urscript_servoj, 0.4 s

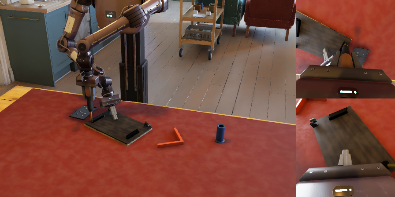R joints 17 23 -75 86 0 -34 -144, 400 71 31, 46 46 -76, 71 -71 0, 0. L joints 90 -3 -121 76 -60 7 -9, 456 -44 166, 0 0 -100, 0 -100 0, 34. Torso joints 861. Base. Camera 1922 746 1007, -85 -27 -46, -30 95 -1
servoj([0.2954, 0.3929, -1.3007, 1.4926, 0.0085, -0.5917, -2.5197]) # right
rq_move(255) # right
servoj([1.5664, -0.0550, -2.1107, 1.3236, -1.0476, 0.1168, -0.1552]) # left
rq_move(176) # left
set_torso([0.861])
set_base([0.000, 0.000, 0.0000])

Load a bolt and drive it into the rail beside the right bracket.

servoj([0.2954, 0.3874, -1.3018, 1.4792, 0.0040, -0.5889, -2.5187]) # right
servoj([1.5824, -0.0380, -2.0965, 1.3521, -1.0515, 0.1169, -0.1493]) # left
rq_move(255) # left
set_base([0.000, 0.000, 0.0001])
